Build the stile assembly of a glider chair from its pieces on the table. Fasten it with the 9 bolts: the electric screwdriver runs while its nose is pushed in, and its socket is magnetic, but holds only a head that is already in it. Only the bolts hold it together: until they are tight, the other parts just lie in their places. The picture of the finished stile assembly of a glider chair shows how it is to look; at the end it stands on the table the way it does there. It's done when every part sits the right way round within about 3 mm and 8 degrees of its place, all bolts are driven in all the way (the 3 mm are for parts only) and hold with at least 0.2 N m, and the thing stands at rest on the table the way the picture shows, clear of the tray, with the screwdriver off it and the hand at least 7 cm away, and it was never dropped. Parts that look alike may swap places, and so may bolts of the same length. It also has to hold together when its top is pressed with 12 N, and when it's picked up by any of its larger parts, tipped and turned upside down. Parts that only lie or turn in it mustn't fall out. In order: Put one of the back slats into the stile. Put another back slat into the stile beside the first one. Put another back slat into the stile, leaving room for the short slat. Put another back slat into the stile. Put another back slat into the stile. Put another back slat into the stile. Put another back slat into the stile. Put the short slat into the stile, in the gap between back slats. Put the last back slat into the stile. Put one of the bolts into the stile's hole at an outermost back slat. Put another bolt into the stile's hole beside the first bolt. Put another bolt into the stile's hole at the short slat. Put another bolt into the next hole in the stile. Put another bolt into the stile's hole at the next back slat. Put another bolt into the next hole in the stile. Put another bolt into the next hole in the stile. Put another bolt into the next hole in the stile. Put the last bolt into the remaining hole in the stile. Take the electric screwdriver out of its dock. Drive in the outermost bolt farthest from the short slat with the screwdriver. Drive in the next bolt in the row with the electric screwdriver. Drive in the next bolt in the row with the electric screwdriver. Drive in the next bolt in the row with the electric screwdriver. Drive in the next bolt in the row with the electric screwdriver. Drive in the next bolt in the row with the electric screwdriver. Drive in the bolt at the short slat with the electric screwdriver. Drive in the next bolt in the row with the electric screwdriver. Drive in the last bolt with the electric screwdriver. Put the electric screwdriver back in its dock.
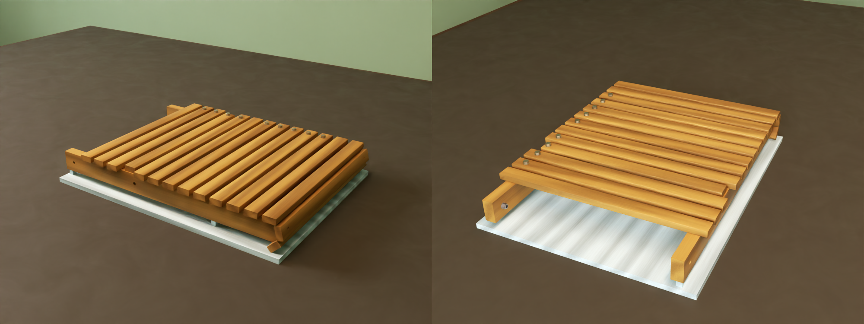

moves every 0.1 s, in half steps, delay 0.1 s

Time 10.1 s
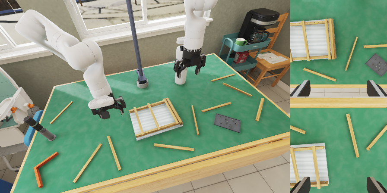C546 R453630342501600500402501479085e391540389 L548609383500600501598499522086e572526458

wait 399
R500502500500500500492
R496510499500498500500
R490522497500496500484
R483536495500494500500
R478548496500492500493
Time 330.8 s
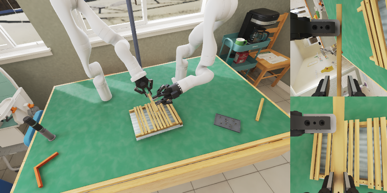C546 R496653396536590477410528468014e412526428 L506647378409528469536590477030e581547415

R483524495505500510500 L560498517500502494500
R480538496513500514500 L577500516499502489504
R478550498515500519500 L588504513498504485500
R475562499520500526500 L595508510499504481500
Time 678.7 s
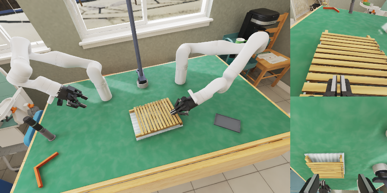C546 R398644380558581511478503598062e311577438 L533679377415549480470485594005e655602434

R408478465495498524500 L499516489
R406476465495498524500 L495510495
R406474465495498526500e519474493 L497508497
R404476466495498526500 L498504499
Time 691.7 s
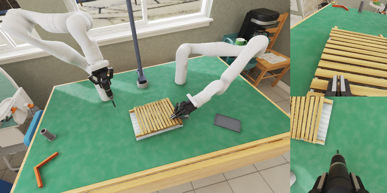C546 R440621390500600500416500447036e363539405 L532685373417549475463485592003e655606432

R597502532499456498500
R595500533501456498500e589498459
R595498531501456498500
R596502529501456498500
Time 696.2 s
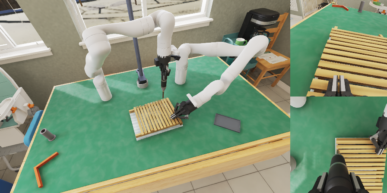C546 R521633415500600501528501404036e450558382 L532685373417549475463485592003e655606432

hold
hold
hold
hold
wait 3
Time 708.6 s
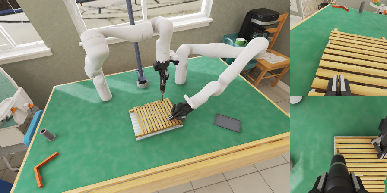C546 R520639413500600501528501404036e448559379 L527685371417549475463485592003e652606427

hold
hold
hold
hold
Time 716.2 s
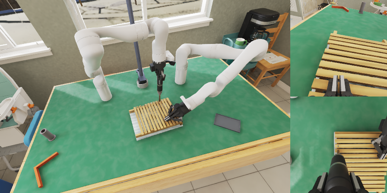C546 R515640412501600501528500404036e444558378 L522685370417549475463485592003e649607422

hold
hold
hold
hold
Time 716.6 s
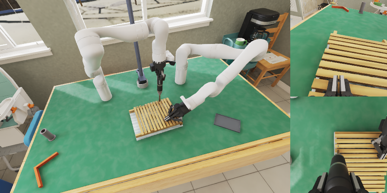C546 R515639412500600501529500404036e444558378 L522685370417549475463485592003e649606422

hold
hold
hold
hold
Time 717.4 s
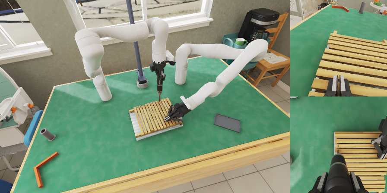C546 R515639412500600501529500404036e444558378 L522685370417549475463485592003e649606422

R501496498
R500490500
R498484499
R496478499
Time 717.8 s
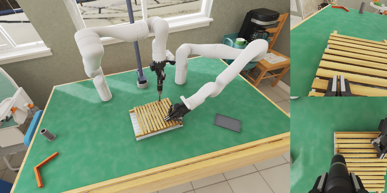C546 R515638412501600501528501404036e444557378 L522685370417549475463485592003e649606422

R493476496
R485486494
R481492495
R480498496
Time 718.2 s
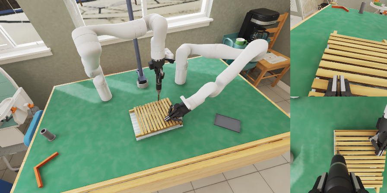C546 R512635411500600501528501404036e441556379 L522685370417549475463485592003e649606422

R485502496
R491504495
R496504501
R498506501
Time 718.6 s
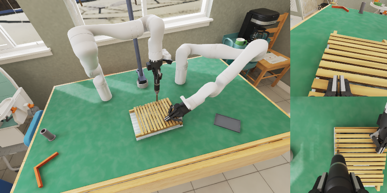C546 R510636411500600501528501404036e438555378 L522685370417549475463485592003e649606422

R498506499
R501504498
R501504498
R500506500
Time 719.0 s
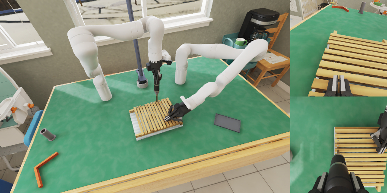C546 R509637411500600501528501404036e438555377 L522685370417549475463485592003e649606422

R499504502
R500506500
R500508500
hold
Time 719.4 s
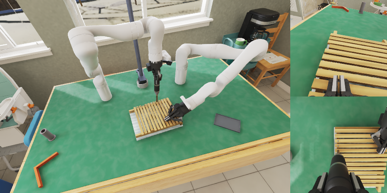C546 R510638411500600501528501404036e438555377 L522685370417549475463485592003e649606422

hold
R500506500
R500508500
L498500501
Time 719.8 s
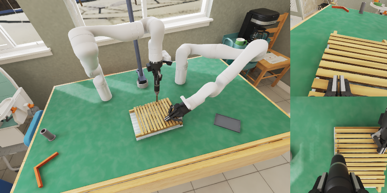C546 R510638411500600501528501404036e438555377 L522685370417549474463485592003e649607422

R500508500 L494494500
L488490499
L483488495
L479496494
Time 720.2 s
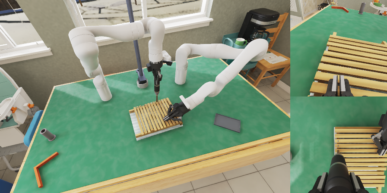C546 R510638411500600501528501404036e439556377 L521683370417549475463485592003e648606421

R500508500 L479504494
L487510494
L495512496
L500510500
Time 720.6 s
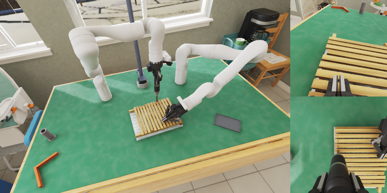C546 R510639411500600501528501404036e439556377 L517684368417550475463485592003e646605417

L502506501
R498508499
hold
R501508498
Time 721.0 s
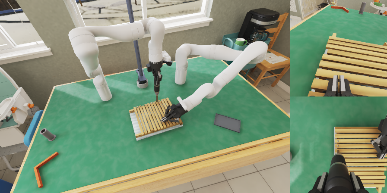C546 R510639411500600501528500404036e439556377 L517685368417549475463485592003e646607417

hold
hold
hold
hold
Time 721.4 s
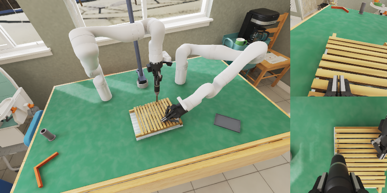C546 R510639411500600501528501404036e439556377 L517685368417549475463485592003e646607417

hold
hold
hold
hold
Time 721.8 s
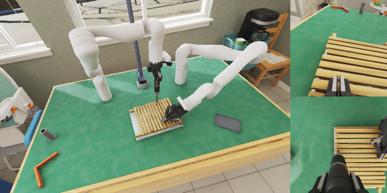C546 R510639411500600501528501404036e439556377 L517685368417549475463485592003e646607417

hold
hold
R501508498
hold
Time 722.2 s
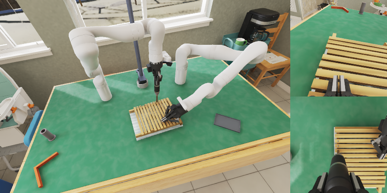C546 R510639411500600501528501404036e439556377 L517685368417549475463485592003e646607417

R500508500
hold
R500508500
hold
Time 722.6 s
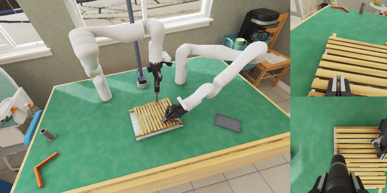C546 R510639411500600501528501404036e439556377 L517685368417549475463485592003e646607417

hold
hold
hold
hold
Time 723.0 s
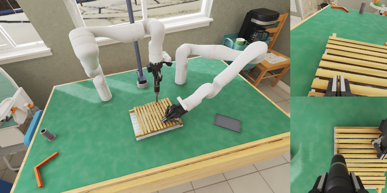C546 R510639411500600501529501404036e439556377 L517685368417549475463485592003e646607417

R500508500
hold
hold
hold
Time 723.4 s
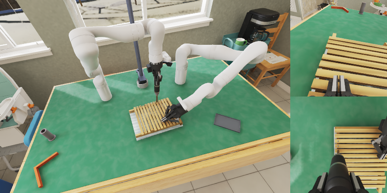C546 R510640411500600501529501404036e439556377 L517685368417549475463485592003e646607417

R500508500
hold
hold
hold
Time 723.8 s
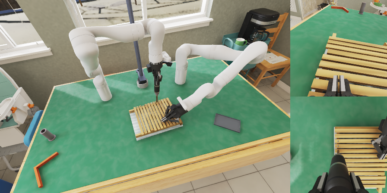C546 R510640411500600501528500404036e439556377 L517685368417549475463485592003e646607417

hold
hold
hold
hold
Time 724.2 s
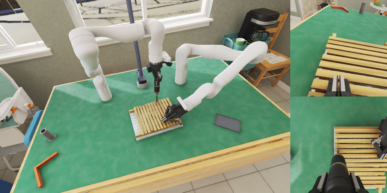C546 R510640411500600501528500404036e439556377 L517685368417549475463485592003e646607417

hold
hold
hold
hold
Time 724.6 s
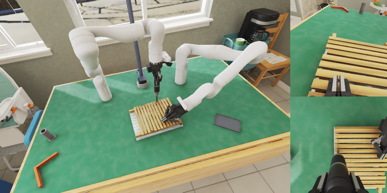C546 R510640411500600501528500404036e439556377 L517685368417549475463485592003e646607417

hold
hold
hold
hold
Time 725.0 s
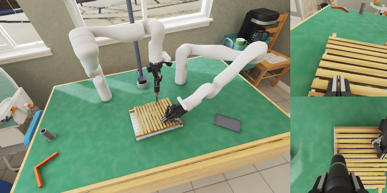C546 R510640411500600501528500404036e439556377 L517685368417549475463485592003e646607417

hold
hold
hold
hold
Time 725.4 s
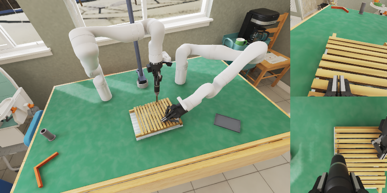C546 R510640411500600501528500404036e439556377 L517685368417549475463485592003e646607417

hold
hold
hold
hold
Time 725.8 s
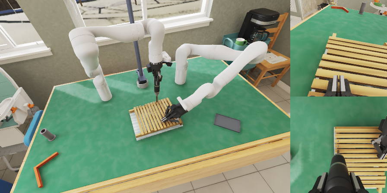C546 R510640411500600501528500404036e439556377 L517685368417549475463485592003e646607417

hold
hold
hold
hold
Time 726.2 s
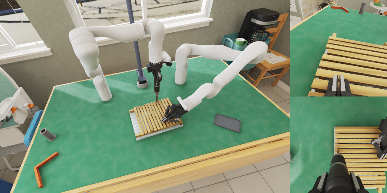C546 R510640411500600501528500404036e439556377 L517685368417549475463485592003e646607417

hold
hold
hold
hold
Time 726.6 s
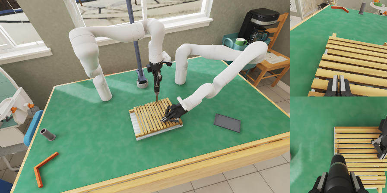C546 R510640411500600501528500404036e439556377 L517685368417549475463485592003e646607417

hold
hold
hold
hold
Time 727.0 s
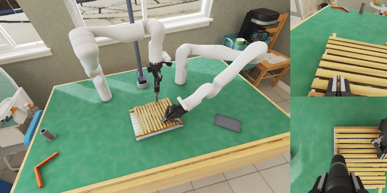C546 R510640411500600501528500404036e439556377 L517685368417549475463485592003e646607417

hold
hold
hold
hold
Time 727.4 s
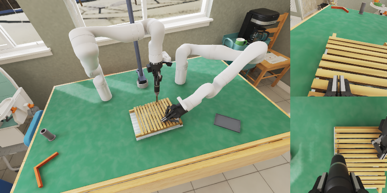C546 R510640411500600501528500404036e439556377 L517685368417549475463485592003e646607417

hold
hold
hold
hold
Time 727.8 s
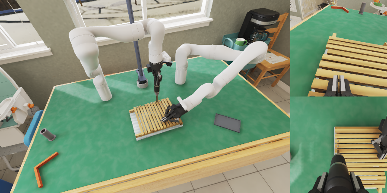C546 R510640411500600501528500404036e439556377 L517685368417549475463485592003e646607417

hold
hold
hold
hold
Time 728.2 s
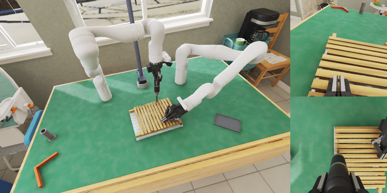C546 R510640411500600501528500404036e439556377 L517685368417549475463485592003e646607417

hold
hold
hold
hold
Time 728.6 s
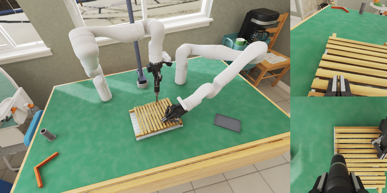C546 R510640411500600501528500404036e439556377 L517685368417549475463485592003e646607417

hold
hold
R500506500
R502502501
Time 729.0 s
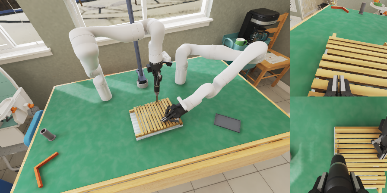C546 R510640411500600501528500404036e439556377 L517685368417549475463485592003e646607417

R502494501
R500486500
R496482499
R494478498
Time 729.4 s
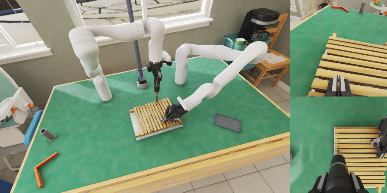C546 R510638411500600501528501404036e439556377 L517685368417549475463485592003e646607417

R490480497e492498498
R485490496
R481496495
R479500494
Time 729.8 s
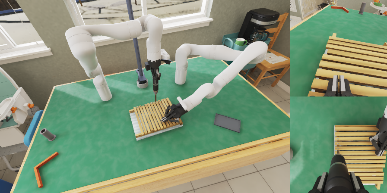C546 R507635410500600501528501404036e436555377 L517685368417549475463485592003e646607417

R485502494
R490502497
R496502499
R499504498
